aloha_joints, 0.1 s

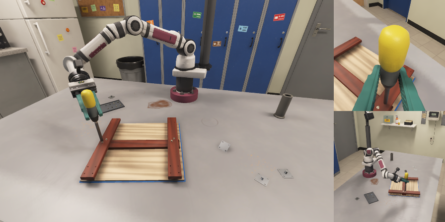R joints 43 62 59 36 93 34, 528 -201 164, 56 67 -49, 76 -65 0, 29. Camera 867 158 434, -81 -26 -52, -29 96 -2
[0.749, 1.088, 1.030, 0.623, 1.615, 0.585, 0.37]

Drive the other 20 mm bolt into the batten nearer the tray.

[0.747, 1.085, 1.053, 0.631, 1.595, 0.572, 0.00]
